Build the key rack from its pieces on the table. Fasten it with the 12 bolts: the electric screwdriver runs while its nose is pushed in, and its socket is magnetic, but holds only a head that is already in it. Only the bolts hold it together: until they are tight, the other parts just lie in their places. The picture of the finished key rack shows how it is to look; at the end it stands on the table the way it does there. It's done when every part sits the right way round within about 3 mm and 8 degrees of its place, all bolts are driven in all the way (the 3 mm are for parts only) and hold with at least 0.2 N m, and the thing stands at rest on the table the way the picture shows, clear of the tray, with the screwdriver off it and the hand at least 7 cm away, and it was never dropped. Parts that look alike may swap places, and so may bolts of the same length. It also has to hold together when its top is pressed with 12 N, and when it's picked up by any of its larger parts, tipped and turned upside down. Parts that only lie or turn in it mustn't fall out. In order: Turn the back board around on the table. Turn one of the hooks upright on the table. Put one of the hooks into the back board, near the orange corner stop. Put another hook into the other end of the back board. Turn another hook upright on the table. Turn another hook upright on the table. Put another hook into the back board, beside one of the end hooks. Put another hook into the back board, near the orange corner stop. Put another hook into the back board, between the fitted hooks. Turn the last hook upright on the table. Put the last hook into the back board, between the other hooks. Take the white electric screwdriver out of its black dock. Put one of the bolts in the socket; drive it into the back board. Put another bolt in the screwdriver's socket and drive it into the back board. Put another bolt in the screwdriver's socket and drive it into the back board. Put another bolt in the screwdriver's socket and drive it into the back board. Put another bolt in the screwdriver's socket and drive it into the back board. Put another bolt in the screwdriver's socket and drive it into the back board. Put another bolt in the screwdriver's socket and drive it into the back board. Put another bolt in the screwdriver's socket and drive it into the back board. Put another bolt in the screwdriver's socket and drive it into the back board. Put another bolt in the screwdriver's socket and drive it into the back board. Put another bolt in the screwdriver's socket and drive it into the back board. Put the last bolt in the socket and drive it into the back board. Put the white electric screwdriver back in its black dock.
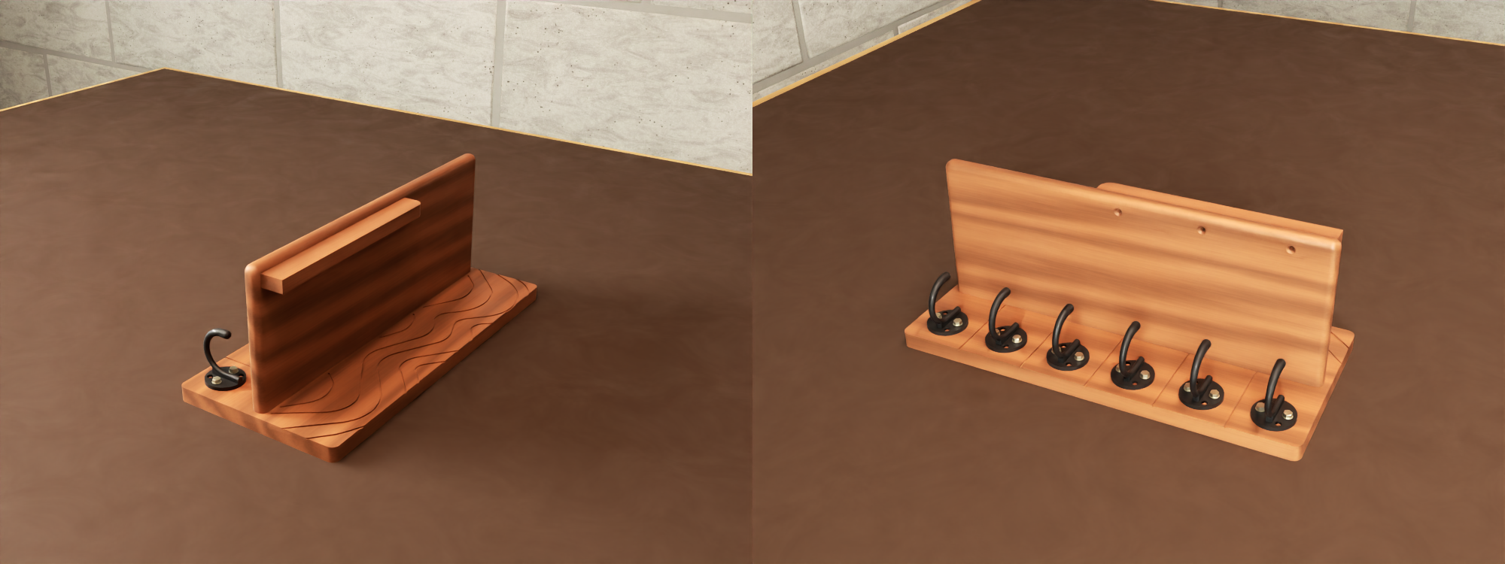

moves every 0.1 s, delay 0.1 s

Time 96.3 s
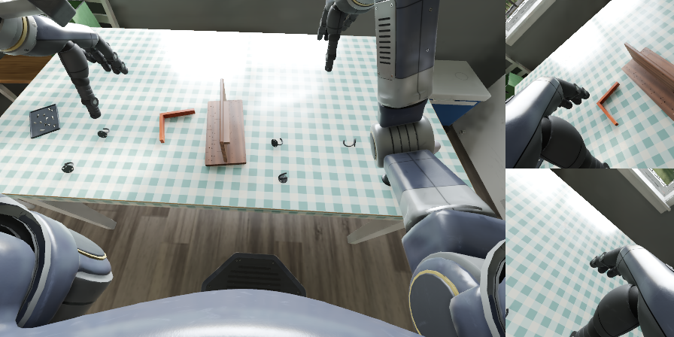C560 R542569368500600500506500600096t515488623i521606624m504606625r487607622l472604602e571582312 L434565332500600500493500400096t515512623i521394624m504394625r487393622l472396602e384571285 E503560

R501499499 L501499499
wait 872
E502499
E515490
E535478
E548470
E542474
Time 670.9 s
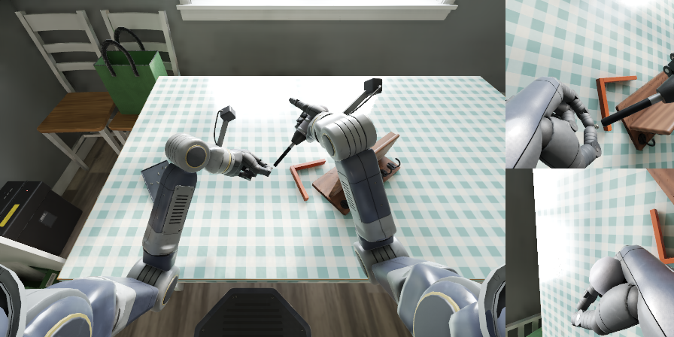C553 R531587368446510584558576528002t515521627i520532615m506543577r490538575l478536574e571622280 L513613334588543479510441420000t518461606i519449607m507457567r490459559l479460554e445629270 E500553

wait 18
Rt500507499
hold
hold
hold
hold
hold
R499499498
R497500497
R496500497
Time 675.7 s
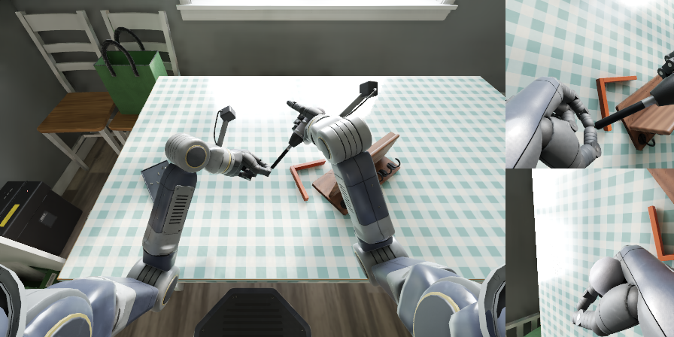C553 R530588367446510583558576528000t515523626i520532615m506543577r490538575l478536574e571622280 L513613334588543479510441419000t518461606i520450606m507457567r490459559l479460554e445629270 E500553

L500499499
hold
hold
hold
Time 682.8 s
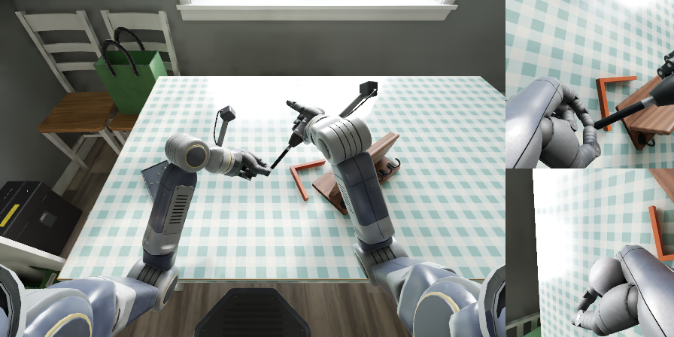C553 R529588367446510583559576529001t515522627i520532615m506543577r490538575l478536574e571622280 L513613334588543479510441420000t518461606i519450606m507456566r490459559l479460554e445629270 E500553

hold
hold
hold
hold
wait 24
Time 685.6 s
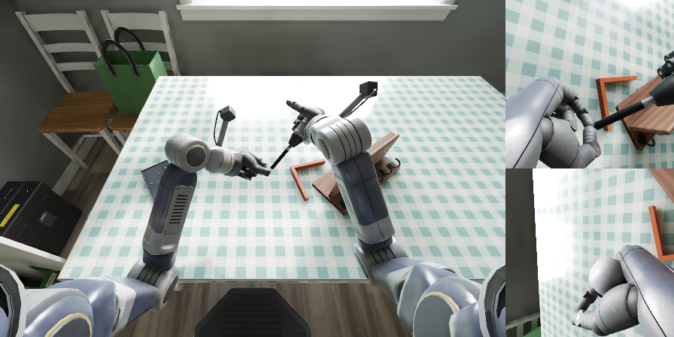C553 R529588367446510583559576529001t515522627i520532615m506543577r490538575l478536574e571622280 L513613334588543479510441420000t518461606i519450606m507456566r490459559l479460554e445629270 E500553

hold
hold
hold
hold
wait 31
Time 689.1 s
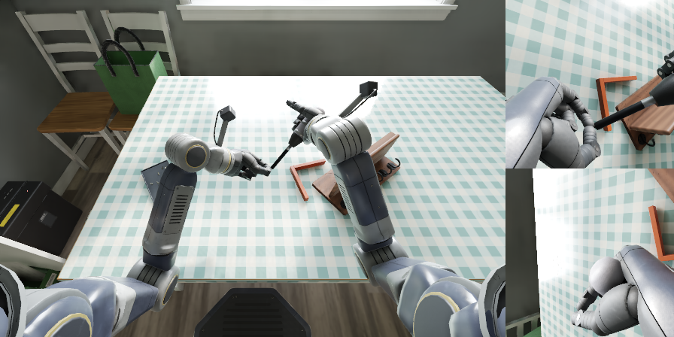C553 R529588367446510583559576529001t515522627i520532614m506543577r490538575l478536574e571622280 L513613334588543479510441420000t518461606i519450607m507456566r490459559l479460554e445629270 E500553

hold
hold
hold
hold
hold
hold
Ri500498498
hold
hold
Ri500499500
hold
Rt500506500i501498499
Ri501497498
hold
Ri500498499
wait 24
Rt501507499
hold
hold
Rt501505500i501497498
hold
hold
Ri500498499
hold
hold
Ri501497498
hold
hold
Rt500507500
Ri500498499
hold
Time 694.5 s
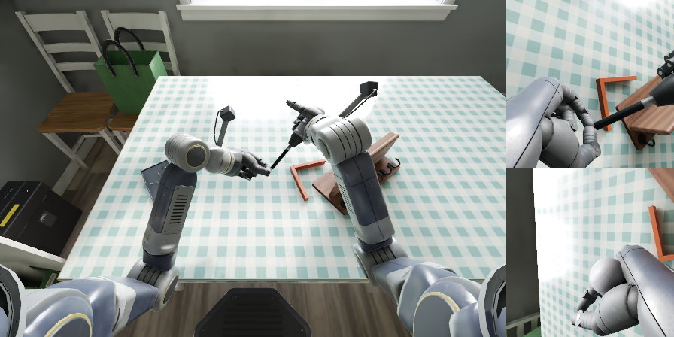C553 R529588367446510583559576529001t515521627i521532615m506543577r490538575l478536574e571622280 L513613334588543479510441420000t517461606i519450607m507456566r490459559l479460554e445629270 E500553

Ri501498498
Ri501497497
Ri501498498
Rt501507499i500499499
Ri500499500
hold
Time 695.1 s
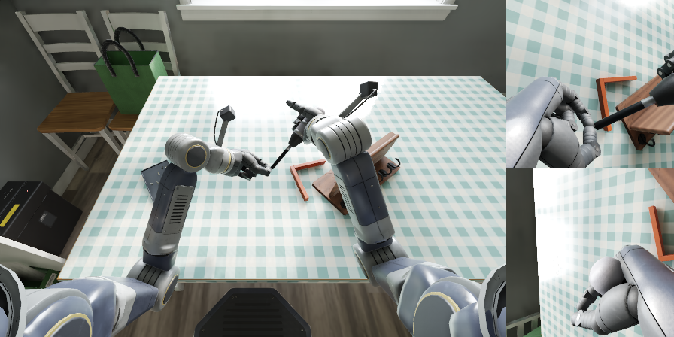C553 R529588367446510583559576529001t515522627i521532615m506543577r490538575l478536574e571622280 L513613334588543479510441420000t517461606i519450607m507456566r490459559l479460554e445629270 E500553

Rt501505500i501498499
Ri501497498
hold
hold
Ri500498499
hold
Rt501507500
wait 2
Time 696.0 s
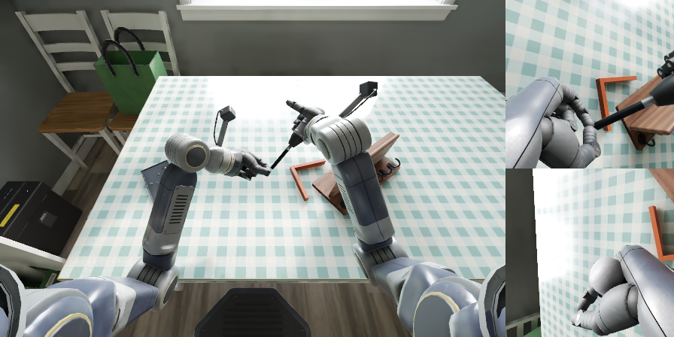C553 R529588367446510583559576529001t515521627i520532615m506543577r490538575l478536574e571622280 L513613334588543479510441420000t517461606i520450607m507456566r490459559l479460554e445629270 E500553

hold
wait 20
Rt500507499
hold
hold
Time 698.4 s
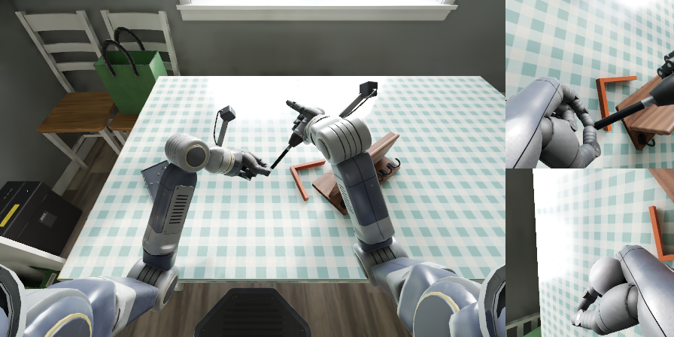C553 R529588367446510583559576529001t515522627i520532615m506543577r490538575l478536574e571622280 L513613334588543479510441420000t517461606i519450607m507456566r490459559l479460554e445629270 E500553

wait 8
Ri501497498
hold
hold
hold
hold
Rt501505500
hold
hold
Ri501498499
Rt501507500
hold
Ri501498498
hold
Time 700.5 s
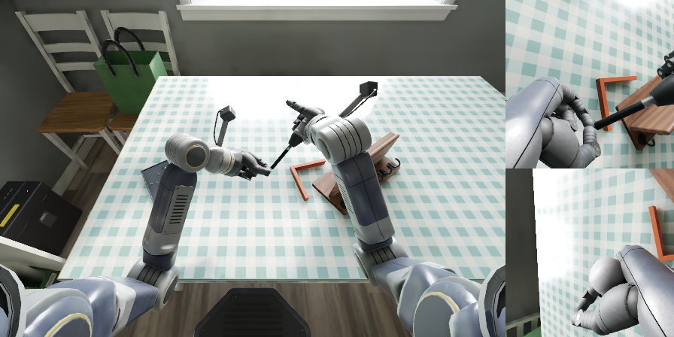C553 R529588367446510583559576529002t515521627i520532616m506543577r490538575l478536574e571622280 L513613334588543479510441420000t517461606i520450607m507456566r490459559l479460554e445629270 E500553

hold
hold
hold
Ri500499499
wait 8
Ri500498500
hold
Ri501498499
Ri501497497
Ri501497498
Ri500498499
hold
hold
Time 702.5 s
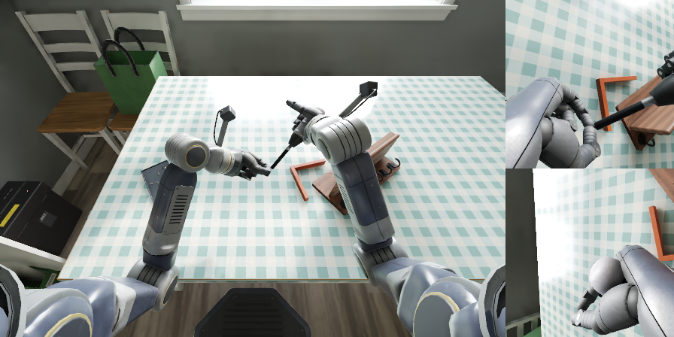C553 R529588367446510583559576529002t515521627i520532615m506543577r490538575l478536574e571622280 L513613334588543479510441420000t517461606i519450607m507456566r490459559l479460554e445629270 E500553

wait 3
Rt500507499
hold
Lt500499500i500499500m499500501r500500501l500500501
Rt501505500 Lt500504501i499493501m499500502r500501503l500501502
Ri501497498 Lt500508502i498488501m500502505r500501505l501502503
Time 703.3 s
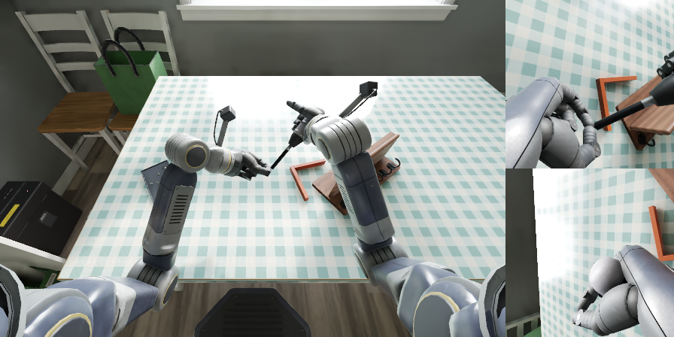C553 R529588367446510583559576529000t515523627i520532615m506543577r490538575l478536574e571622280 L513613334588543479510441420000t517461606i519449606m506456567r490459560l479460554e445629270 E500553

Lt500508502i498488501m500502505r500501505l501502503
Ri501498498 Lt500506501i499493501m500501504r500501503
Lt500502499i500498500r500500502l500500502
Ri500499499 Lm500499502
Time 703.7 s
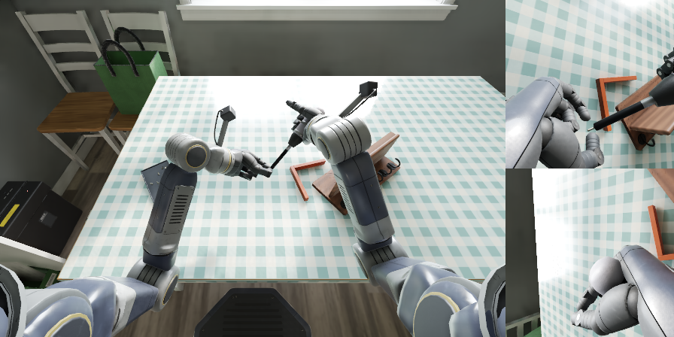C553 R529588367446510584558576528001t515522627i521532615m506543577r490538575l478536574e571622280 L513613334588543479510441420007t517469607i518437608m506458573r490460565l479462558e445629270 E500553

R501498499i500499500 L499500498
R504495501 L495503495l500499501
R508492504 L491507492
R515490500500499499500i501497498 L482510494501504502500
R521490493500498498500 L473512498503509505500
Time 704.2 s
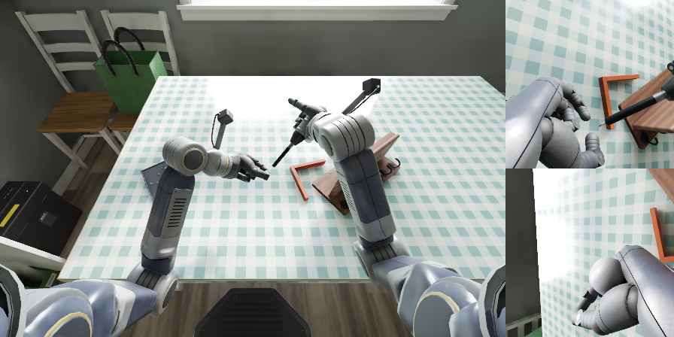C553 R531587368446510584558576528001t515522627i520533616m506543577r490538575l478536574e571621281 L511614333588543479510442419008t517469606i518437608m506457574r490460566l479461559e445630267 E500553

R528491490502496497500 L464512505505515508500
R534493490504494495500 L458511510506519511500t500498500i500502500
R536495494505493494500e514506478 L455509513508521512500t500498499r500500499
R535495497505492494500 L455509515509522512500t500497499i500503499m500500497r500500497l500500498
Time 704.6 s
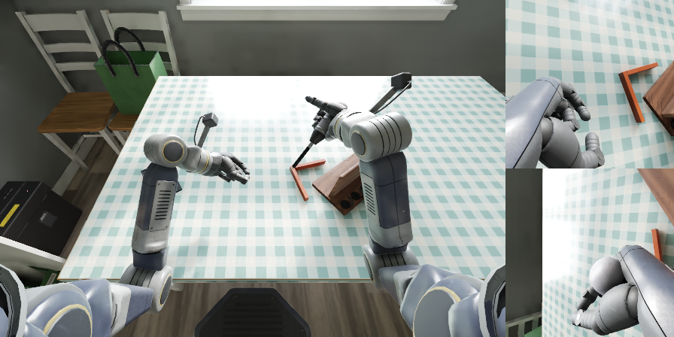C553 R543583365442510581560572535001t515522627i520532615m506543577r490538575l478536574e575623276 L496620334577554466499448415007t517469606i518437608m506457574r490460566l479461560e441629270 E500553

R534496499506491493500 L456509515510523511500t500497499l500500497
R534496500507491493500t500506500 L457508514511523510500i500502499m500500497r500500497
R533496500507490493500 L457507513512523509500m500500497r500500497l500500498
R533497498508490493500i500498499e511500487 L457507512513523508500t500499500i500501500m500500497r500500497l500500498
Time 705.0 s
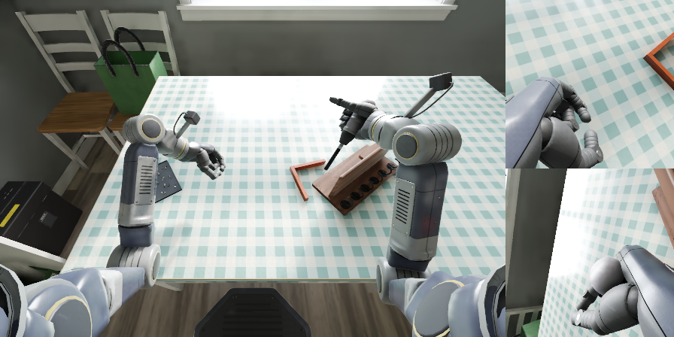C553 R558582365432508573561562549001t515522627i520532615m506543577r490538575l478536574e579624268 L476625340553571453477459412002t517466605i518440607m506457571r490460563l479461557e434624279 E500553

R533498498509490494500 L456508511514523507500t500499500i500501500m500500497r500499498l500499498
R533499499508490494500 L455510511515523506500t500501501i500499501m500500504r500500503l500500503
R533500498509490494500 L455511512515523504500m500499504r500500505l500501504
R532501496509489494500i501497498 L456511513515523503500m500499504l500501504
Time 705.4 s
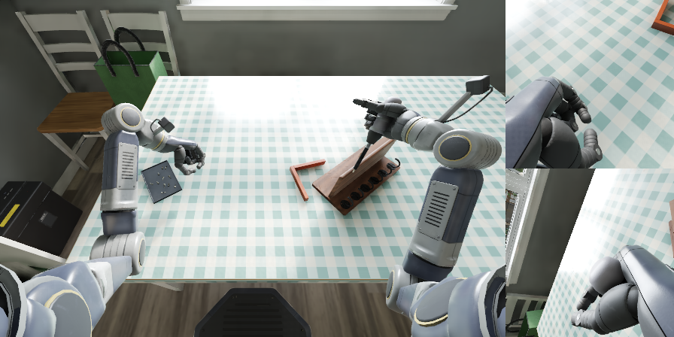C553 R572581365422506563557549566002t515521627i520533616m506543577r490538575l478536573e583624263 L455630346528585455451473417001t517465605i518441607m506457569r491459561l479460556e426620283 E500553

R532501496510489494500 L456511513516523502500m500500502
R532501497510489495500 L456512514516523501500m500500502r499500501
R533503497510489495500 L456514513515523500500
R533504498511489495500 L457516511515522498500
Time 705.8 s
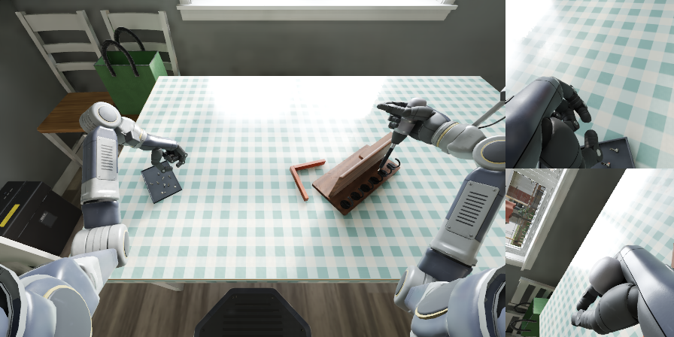C553 R586582363413503550548534581002t515521627i520532615m506543577r490538575l478536573e588622262 L436635353513594468425488434003t517466606i518440608m507456573r490460565l479461560e419615285 E500553

R533506500511489496500 L464518509513519498500
R532508502511489497500e519484511 L473518506510515498500
R532510504512489497500 L485517503506509499500
R532511506512490497500 L495515501
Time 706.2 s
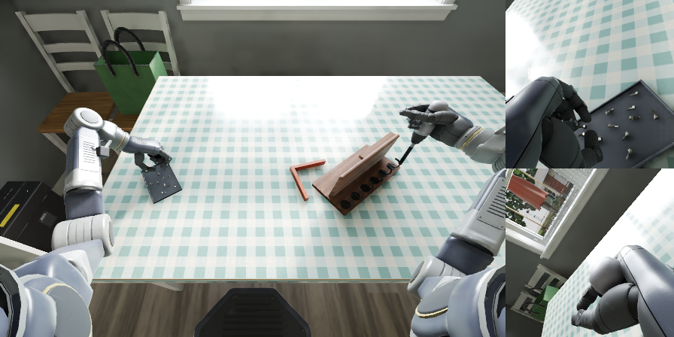C553 R601585363406500535535517592002t515521627i520532615m506543577r490538575l478536573e595616266 L420643358509598483410501457003t517466606i518440608m507456574r490460566l479461560e413609288 E500553

R522512511510491498500 L500509499
R510514516507493498500i501498499
R501517514504496498500
R497520507
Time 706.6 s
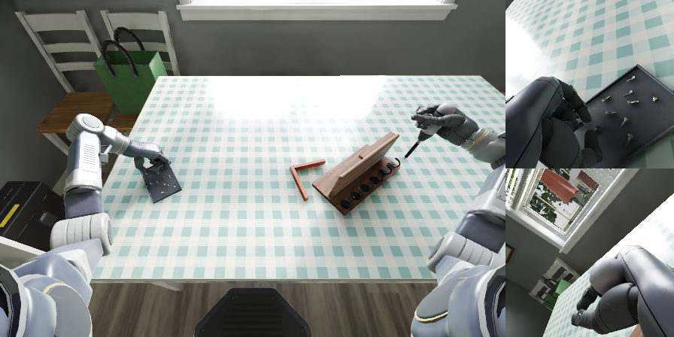C553 R610591367402498522522501598002t515522627i520532615m506543577r490538575l478536573e601606275 L418647358509598485409502460003t517466606i518440608m507456574r490460566l479461560e412609288 E500553

R497520500
R499517497i501497498
R500510497500500499500
R499503498
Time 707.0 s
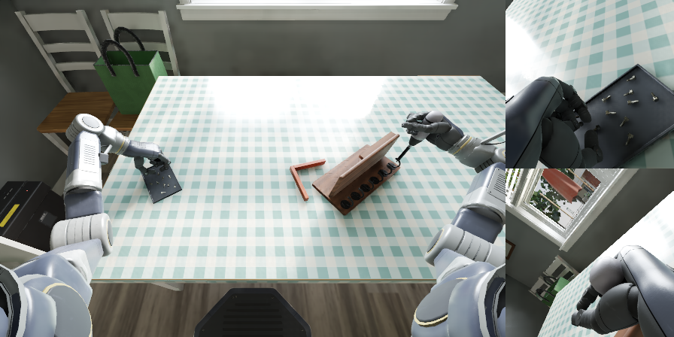C553 R610599369402498521521499598002t515522627i520533616m506543577r490538575l478536573e601605277 L419647358509598485409502459003t517466606i518440608m507456574r490460566l479461560e412609288 E500553

hold
hold
hold
hold
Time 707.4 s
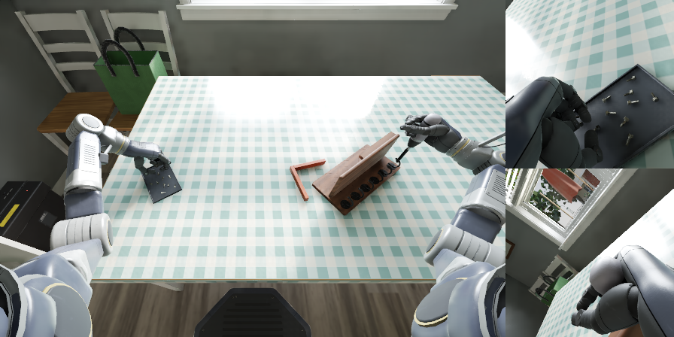C553 R610600369402498521521499598001t515522627i520532615m506543577r490538575l478536573e600606277 L419647358509598485409502459003t517466606i518440608m507456574r490460566l479461560e412609288 E500553

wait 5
Rt501507499
hold
hold
Rt501505500
Rt502517495i502491496
Rt502524489i502490495
Ri502489494
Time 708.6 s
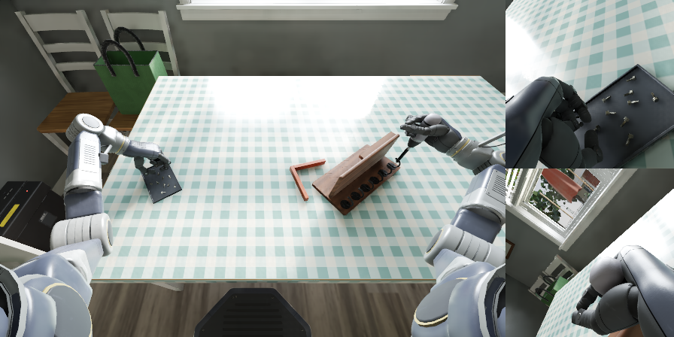C553 R610600369402498521521499598000t516524626i520532616m506543577r490538575l478536573e600606277 L419647358509598485409502459003t517466606i518440608m507456574r490460566l479461560e412609288 E500553

Rt503520492i503487492
Ri503487491
Ri502489492
Rm500500496
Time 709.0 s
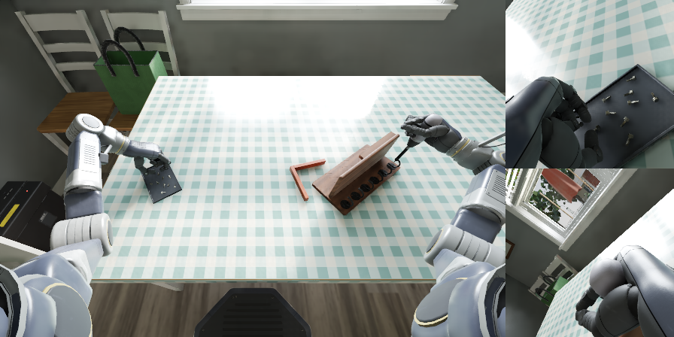C553 R610600369402498521521499598000t514527623i520532618m506543577r490538575l478536573e600606277 L419647358509598485409502459003t517466606i518440608m507456574r490460566l479461560e412609288 E500553

Rt505519494i503489492
Ri503486490
Ri503486489
hold
Rt505520494i503486489
hold
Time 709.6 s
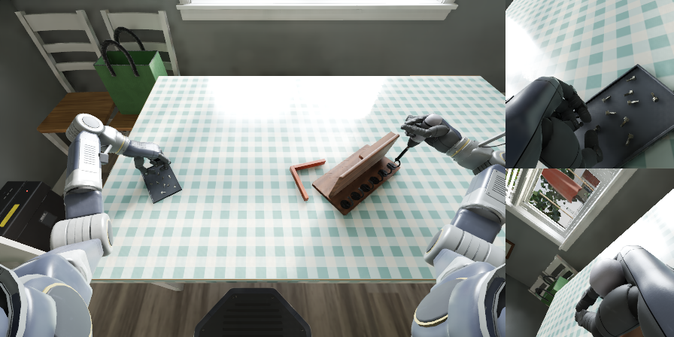C553 R610600369402498521521499598000t514525623i520531617m506543577r490538575l478536573e600606277 L419647358509598485409502459003t517466606i518440608m507456574r490460566l479461560e412609288 E500553

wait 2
Ri503486489
Rt506520494
Ri504485489
hold
Ri503485488
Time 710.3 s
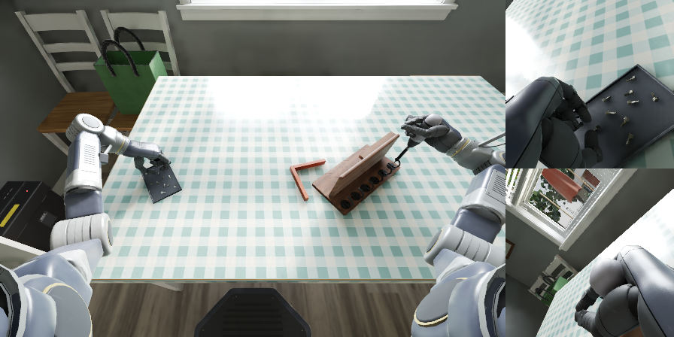C553 R610600369402498521521499598000t514525623i520531617m506543577r490538575l478536573e600606277 L419647358509598485409502459003t517466606i518440608m507456574r490460566l479461560e412609288 E500553

Ri503487490
Ri503485489
Ri504484488
Ri504485488
Ri503486489
